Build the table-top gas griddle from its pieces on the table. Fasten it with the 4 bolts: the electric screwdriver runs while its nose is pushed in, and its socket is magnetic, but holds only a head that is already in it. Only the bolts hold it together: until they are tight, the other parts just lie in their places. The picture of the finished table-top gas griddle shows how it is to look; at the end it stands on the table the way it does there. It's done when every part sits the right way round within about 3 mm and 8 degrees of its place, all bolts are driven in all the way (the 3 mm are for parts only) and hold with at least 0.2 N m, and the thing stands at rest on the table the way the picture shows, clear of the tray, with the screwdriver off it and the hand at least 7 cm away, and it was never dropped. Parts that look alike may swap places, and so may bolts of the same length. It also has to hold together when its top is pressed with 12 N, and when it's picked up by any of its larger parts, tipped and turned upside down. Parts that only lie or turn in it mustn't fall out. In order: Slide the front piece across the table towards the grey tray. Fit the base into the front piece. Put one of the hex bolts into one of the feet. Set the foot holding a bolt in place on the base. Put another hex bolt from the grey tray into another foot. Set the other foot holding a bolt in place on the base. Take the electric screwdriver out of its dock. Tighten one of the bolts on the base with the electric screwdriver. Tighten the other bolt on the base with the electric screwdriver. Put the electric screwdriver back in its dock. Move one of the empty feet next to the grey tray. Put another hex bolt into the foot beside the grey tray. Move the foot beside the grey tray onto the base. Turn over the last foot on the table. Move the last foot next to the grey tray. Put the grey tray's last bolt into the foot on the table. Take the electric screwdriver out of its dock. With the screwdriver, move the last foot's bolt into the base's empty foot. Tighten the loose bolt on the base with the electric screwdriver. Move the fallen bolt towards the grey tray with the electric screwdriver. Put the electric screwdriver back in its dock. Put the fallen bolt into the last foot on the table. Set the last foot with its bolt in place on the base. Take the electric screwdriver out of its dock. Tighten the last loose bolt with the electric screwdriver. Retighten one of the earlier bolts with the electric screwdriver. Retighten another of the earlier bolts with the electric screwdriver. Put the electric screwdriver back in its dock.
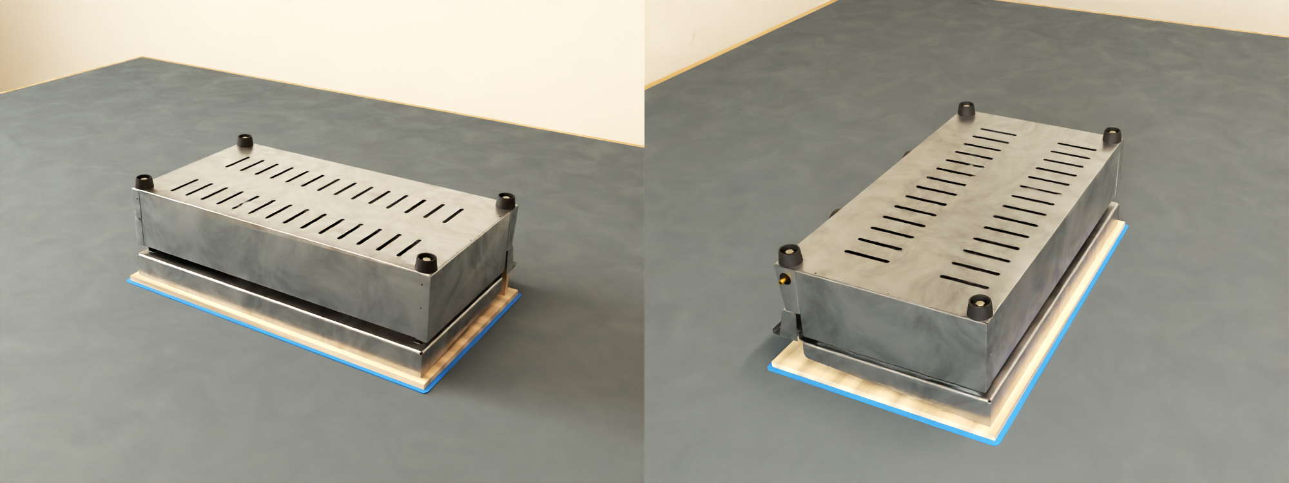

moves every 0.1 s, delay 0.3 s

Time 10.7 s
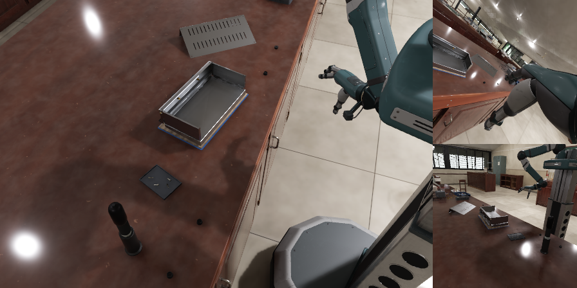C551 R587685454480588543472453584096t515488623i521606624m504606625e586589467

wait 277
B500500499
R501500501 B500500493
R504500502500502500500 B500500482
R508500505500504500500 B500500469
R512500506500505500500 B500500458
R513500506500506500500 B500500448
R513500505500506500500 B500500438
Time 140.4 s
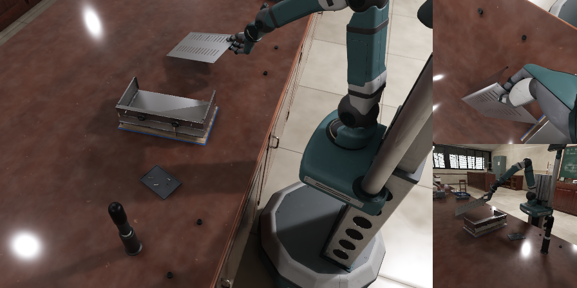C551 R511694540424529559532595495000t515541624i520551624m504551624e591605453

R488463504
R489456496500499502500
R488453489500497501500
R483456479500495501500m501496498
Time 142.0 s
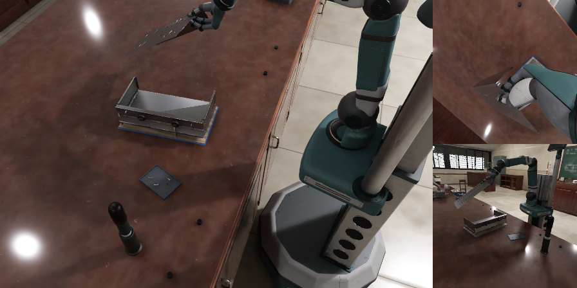C551 R479652501409526532528596502000t515541624i520552625m505551625e597603442

R487510465500492501500
R491513475500494501500
R494513483
R497508490500498500500
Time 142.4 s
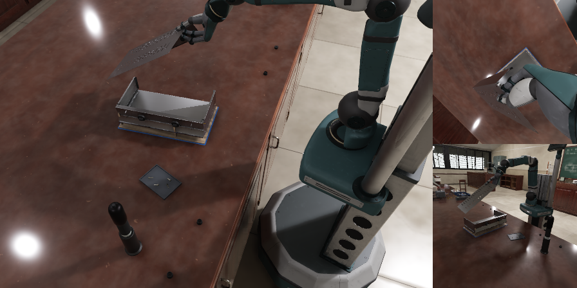C551 R472653484406527520528596506000t515541624i520552625m505551625e597603440

hold
Rt500516493
hold
hold
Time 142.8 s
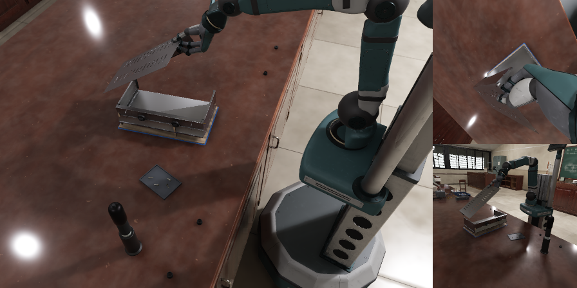C551 R471657479405527517528596506000t515541624i520552625m505551625e596603440

R500499500500500501500
hold
hold
hold
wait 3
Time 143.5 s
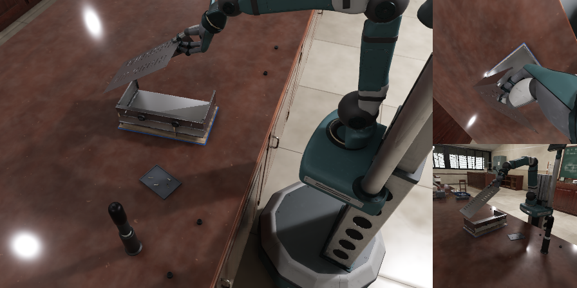C551 R470656479405527517528596506000t515541623i520552625m505551625e596603440

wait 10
Rt499516493
hold
hold
hold
hold
hold
hold
hold
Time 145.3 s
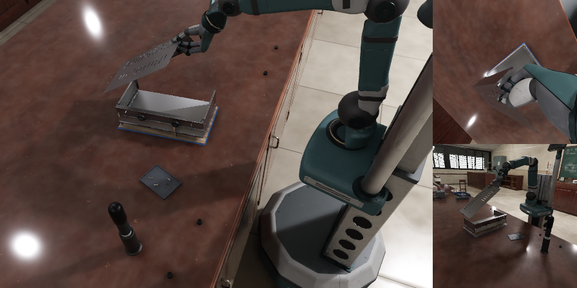C551 R470657479405527517528596506000t515540623i520552625m505551625e596603440

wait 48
R499501499
R497504497501499501500
R496506496m500495497
R497506497500499501500
R499505499
R501506500t499516494m500495498
R501504500
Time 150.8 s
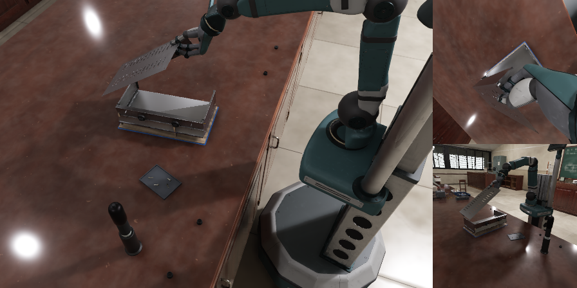C551 R469659478405526516528596507000t515541623i520552625m504551625e595603440

hold
Ri500490496
Rm500496498
hold
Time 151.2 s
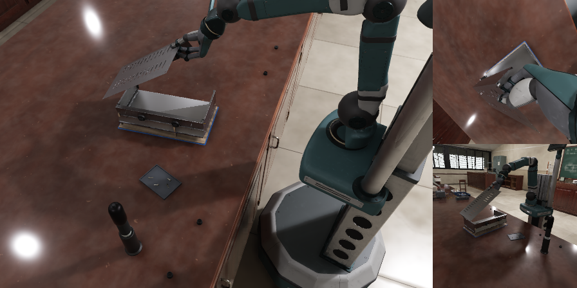C551 R469660478405526516528596507000t515541624i520552625m504551625e595603440

Ri499491496
hold
R501500500t499515494i499492497
R505505498501499501500t499512496i500493498m501497499
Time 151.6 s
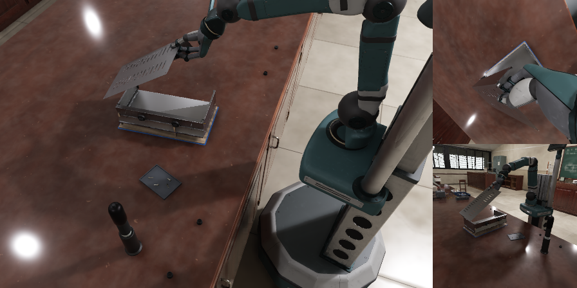C551 R469660478405526516528596507000t515541624i521552625m504551625e595603440

R509511496501498501500t499510496i500494498
R513515494502498500500t499509497i500495498m500498499
R514517494502497500500
R514518494502497500500t499508497
